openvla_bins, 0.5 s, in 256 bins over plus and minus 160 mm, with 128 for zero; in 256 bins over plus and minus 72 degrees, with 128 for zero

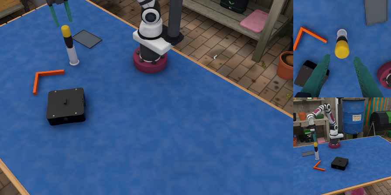R -363 -335 1213, 6 69 72, 83 -44 35, 50. Camera 961, 0 -64 -77

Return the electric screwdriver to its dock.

done
